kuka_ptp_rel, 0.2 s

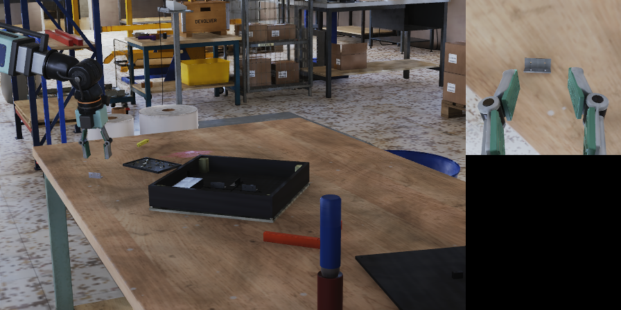R joints 38 76 22 19 10 -77 84, 455 -268 71, 10 15 -98, 82 -57 0, 50. Torso joints 685. Base. Camera 23 -2330 583, 36 90 -25, 92 -38 -2

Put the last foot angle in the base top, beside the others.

PTP_REL {A1 0.05, A2 -0.99, A3 0.8, A4 0.8, A5 0.07, A6 0.84, A7 0.70}
